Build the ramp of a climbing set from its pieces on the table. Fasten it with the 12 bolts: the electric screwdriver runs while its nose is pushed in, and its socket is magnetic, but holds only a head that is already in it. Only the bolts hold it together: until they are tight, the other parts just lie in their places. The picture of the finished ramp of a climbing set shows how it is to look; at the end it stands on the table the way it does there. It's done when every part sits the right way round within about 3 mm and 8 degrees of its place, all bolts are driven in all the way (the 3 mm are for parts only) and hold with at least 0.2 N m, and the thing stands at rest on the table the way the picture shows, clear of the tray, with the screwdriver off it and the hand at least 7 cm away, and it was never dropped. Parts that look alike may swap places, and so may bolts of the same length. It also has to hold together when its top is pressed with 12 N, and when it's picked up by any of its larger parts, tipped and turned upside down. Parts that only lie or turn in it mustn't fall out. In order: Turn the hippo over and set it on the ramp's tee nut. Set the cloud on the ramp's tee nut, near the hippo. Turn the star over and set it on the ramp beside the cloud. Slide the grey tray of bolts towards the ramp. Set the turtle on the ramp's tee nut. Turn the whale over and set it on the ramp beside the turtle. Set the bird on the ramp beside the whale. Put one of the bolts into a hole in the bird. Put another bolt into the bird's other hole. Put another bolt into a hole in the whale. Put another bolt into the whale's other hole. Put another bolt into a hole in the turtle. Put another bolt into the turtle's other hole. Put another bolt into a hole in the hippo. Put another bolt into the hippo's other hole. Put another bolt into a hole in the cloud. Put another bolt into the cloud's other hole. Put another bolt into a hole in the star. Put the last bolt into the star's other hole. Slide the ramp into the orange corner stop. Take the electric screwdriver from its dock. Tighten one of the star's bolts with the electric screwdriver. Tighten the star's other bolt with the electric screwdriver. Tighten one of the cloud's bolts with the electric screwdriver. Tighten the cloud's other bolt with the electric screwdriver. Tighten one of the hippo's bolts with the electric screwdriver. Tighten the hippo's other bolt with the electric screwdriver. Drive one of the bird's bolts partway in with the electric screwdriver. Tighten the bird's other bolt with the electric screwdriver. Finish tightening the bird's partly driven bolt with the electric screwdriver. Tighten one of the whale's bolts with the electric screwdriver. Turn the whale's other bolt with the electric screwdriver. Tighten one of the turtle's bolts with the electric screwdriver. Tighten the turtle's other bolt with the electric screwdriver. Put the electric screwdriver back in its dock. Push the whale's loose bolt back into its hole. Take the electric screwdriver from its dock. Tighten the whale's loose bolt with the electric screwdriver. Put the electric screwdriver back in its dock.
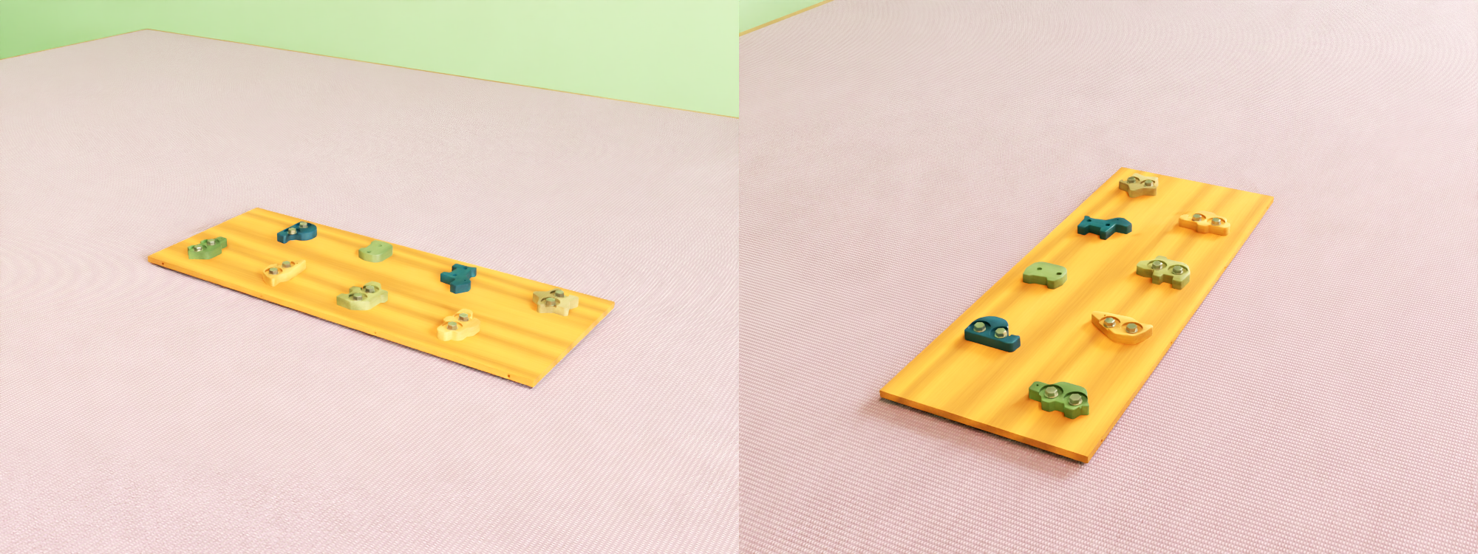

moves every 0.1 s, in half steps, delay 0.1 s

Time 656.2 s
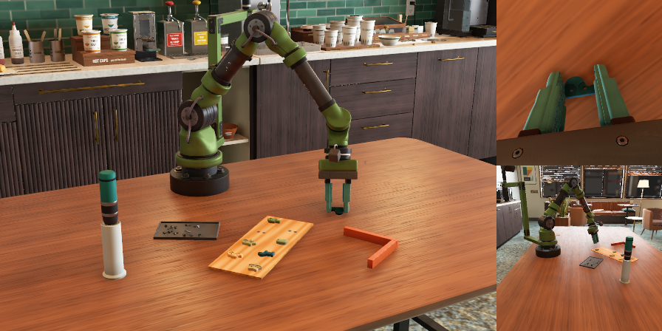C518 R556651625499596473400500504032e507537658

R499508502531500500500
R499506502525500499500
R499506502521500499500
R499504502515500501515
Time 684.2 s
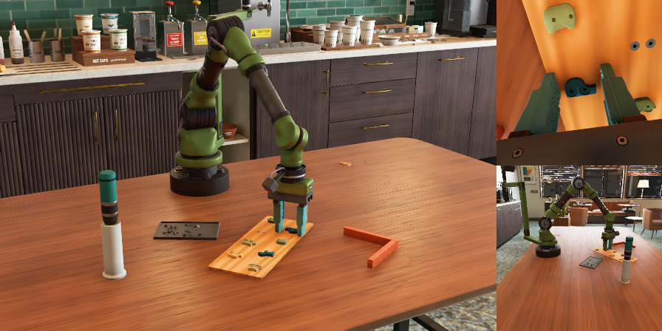C518 R524650592500600500409500541044e485539633

R504482511500500500517
R508478524
R513476540
R520478559500502500500
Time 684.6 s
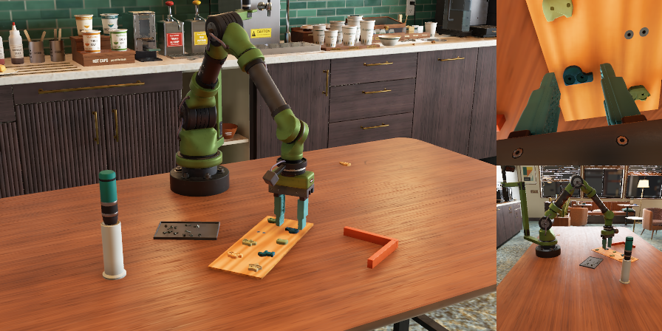C518 R525646596500600500409500541055e485535638

R528482574
R531488585
R533490590
R536492594502502501500
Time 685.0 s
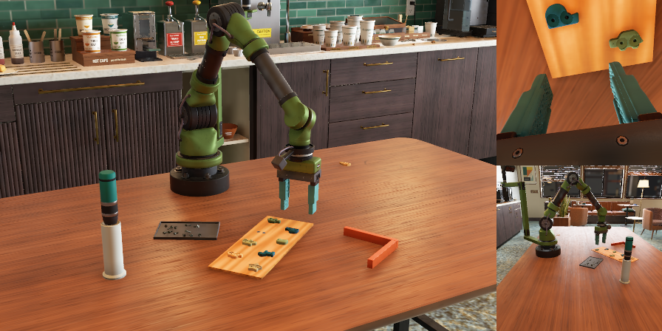C518 R530643610500600499409500542061e486532645

R538494595
R541496592500502500500
R547496590
R546498592
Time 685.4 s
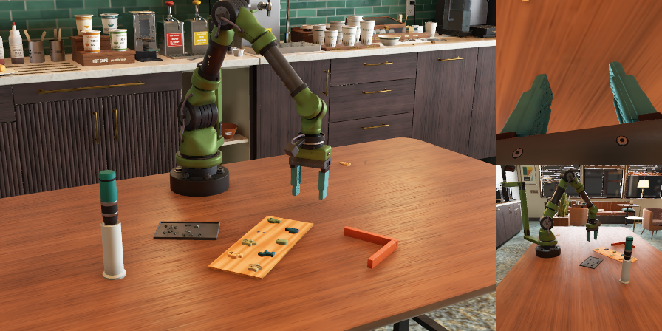C518 R540641633500600499410500544061e490529655

R543498593500502500500
R538500595
R531498594503502499500
R526500596
